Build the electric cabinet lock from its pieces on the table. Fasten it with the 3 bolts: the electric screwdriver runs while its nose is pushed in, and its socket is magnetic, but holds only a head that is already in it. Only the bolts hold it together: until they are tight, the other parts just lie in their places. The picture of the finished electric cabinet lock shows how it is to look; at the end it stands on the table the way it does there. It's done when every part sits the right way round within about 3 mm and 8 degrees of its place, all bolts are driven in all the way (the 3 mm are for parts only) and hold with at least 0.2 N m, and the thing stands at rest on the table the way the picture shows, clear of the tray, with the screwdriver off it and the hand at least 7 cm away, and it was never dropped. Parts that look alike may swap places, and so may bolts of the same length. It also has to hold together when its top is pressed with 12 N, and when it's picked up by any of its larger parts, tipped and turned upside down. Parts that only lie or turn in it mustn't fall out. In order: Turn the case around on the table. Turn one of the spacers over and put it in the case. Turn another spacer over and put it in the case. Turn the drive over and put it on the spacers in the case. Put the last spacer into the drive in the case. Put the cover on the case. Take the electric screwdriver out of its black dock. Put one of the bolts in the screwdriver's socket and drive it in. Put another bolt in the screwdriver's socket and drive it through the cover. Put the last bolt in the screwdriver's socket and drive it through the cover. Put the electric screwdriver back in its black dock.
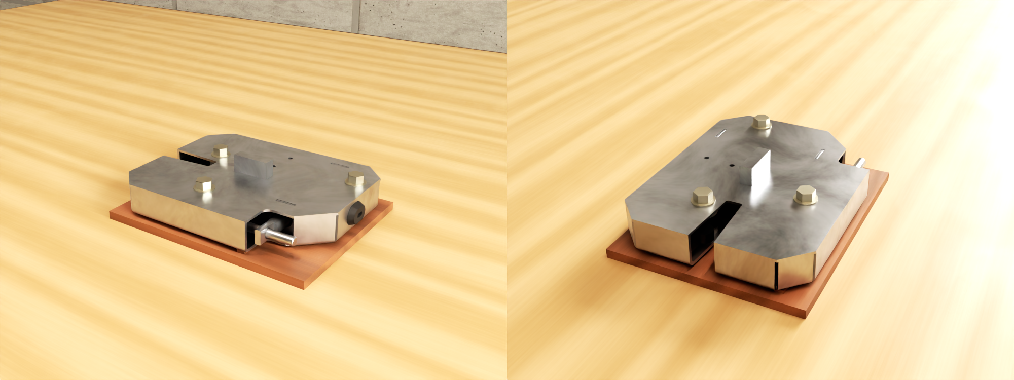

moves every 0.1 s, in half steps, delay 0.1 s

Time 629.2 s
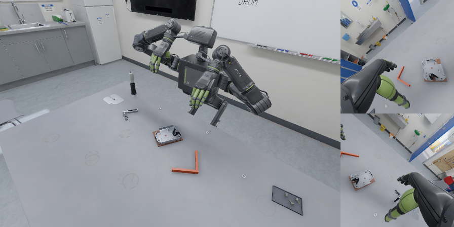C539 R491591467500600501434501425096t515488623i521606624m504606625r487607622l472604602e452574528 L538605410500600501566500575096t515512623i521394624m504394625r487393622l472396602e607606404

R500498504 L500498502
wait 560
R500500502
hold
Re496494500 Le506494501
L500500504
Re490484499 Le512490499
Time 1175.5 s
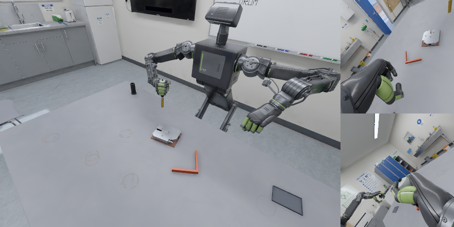C539 R503609448587489451450484415000t536565602i519534573m505533572r491530567l479529564e464614562 L589619372499600502594500533011t518471607i518435608m506457574r490459566l479461560e677579414

R429500585498526500500
R429502583498526500500
R429502581498526500500
R428496577498528500500l499510485
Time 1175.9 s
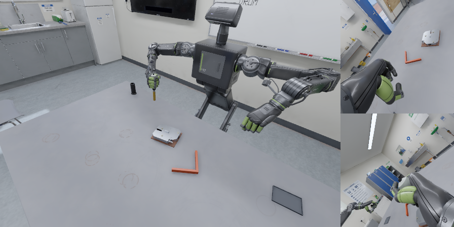C539 R487610465575489435434484427000t536565602i519534573m505533572r491530567l479529564e470600582 L589619372499600502594500533011t518471607i518435608m506457574r490459566l479461560e677579414

R428492573498528500500
R430494571498528500500e517412514
R430494575498528500500
R428492579498528500500
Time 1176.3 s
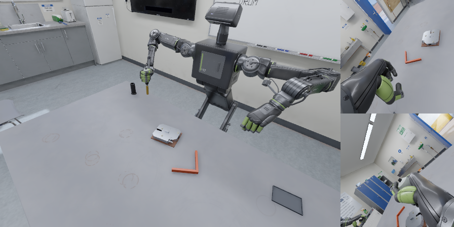C539 R471609480560488421420484442000t536565602i519534573m505533572r491530567l479530564e474577588 L589619372499600502594500533011t518471607i518435608m506457574r490459566l479461560e677579414

R425494581498528500500
R423496583498528500500
R425498581498526500500
R428502577498528500500
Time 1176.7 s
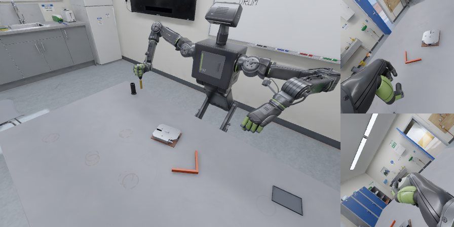C539 R454608497542488410410484460000t536565602i519534573m505533572r491530567l479530564e478564589 L589619372499600502594500533011t518471607i518435608m506457574r490459566l479461560e677579414

R430502575498528500500i503508480
R430500575500528500500
R428500573500528500500
R428500575500528500500t498508495
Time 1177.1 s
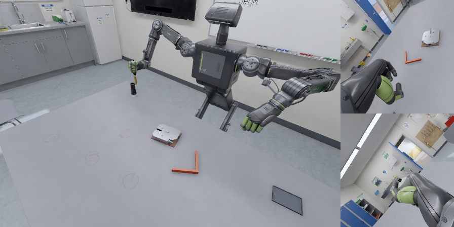C539 R438609513523488403403484479000t537565602i520534573m505533572r491530567l479530564e480559589 L589619372499600502594500533011t518471607i518435608m506457574r490459566l479461560e677579414

R437500570500526500500
R452502557500520502500
R472508539498514502500
R490516519m501509484
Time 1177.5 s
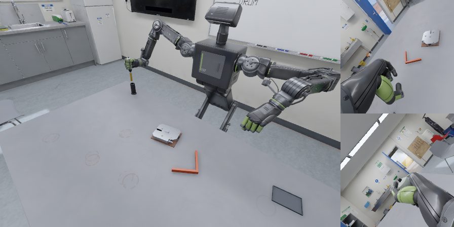C539 R425609527507487401402483496000t537565602i520534573m505533572r491530567l479530564e481559590 L589619372499600502594500533011t518471607i518435608m506457574r490459566l479461560e677579414

R499516506i502508480
R502508500502500498500
Rm500509484
hold
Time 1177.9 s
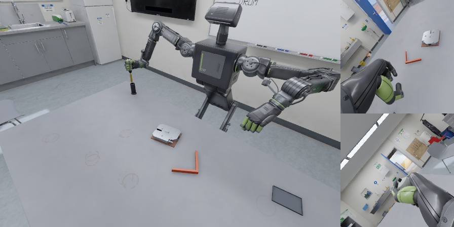C539 R425612528505487401401484497000t537565602i520534573m506533572r491530567l479530564e480562590 L589619372499600502594500533011t518471607i518435608m506457574r490459566l479461560e677579414

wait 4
Rt497509495
hold
hold
hold
Rm499509484
R502496498502500500500l499510484
Rt496509494i501508480
hold
R500498500
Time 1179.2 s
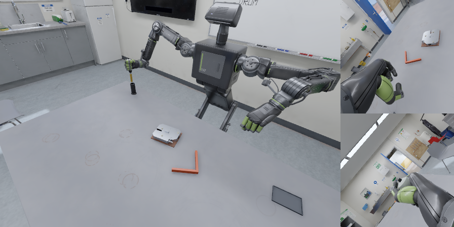C539 R425612528505487401401484497000t537565602i519534573m505533572r491530567l479530564e480561590 L589619372499600502594500533011t518471607i518435608m506457574r490459566l479461560e677579414

hold
Rm500509484
Ri502508480
hold
Rt497508495
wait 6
Rm501509484
hold
hold
Rl499510485
hold
hold
Ri503508480m500509484
hold
hold
hold
hold
hold
Ri502508480
hold
hold
Rm499509485
hold
R502498498
R502502496
R502506496502500498500
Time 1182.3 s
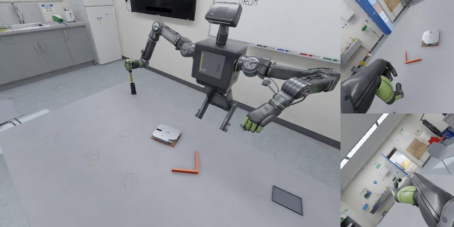C539 R425612528505487401401484497000t537565602i520534573m505533572r491530567l479530564e480562590 L589619372499600502594500533011t518471607i518435608m506457574r490459566l479461560e677579414

R502508496r501513485
R504510496
R502514496m500509484
R502518498
